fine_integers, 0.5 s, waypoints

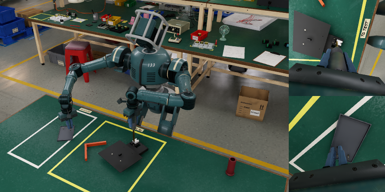R 496 -340 37, 1 3 -100, 90 -43 0, 9. L 420 101 175, 0 -1 -100, -98 17 0, 37. Base. Camera 1550 816 1202, -74 -42 -53, -49 87 -1
49629,-33999,3740,-26360,-16730,-344,938,41985,10108,17470,20132,-24026,18,3726,0,0,0

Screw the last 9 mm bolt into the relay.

49705,-34300,2995,-26607,-16793,-69,969,41970,10104,17478,20134,-24025,19,0,0,19,1
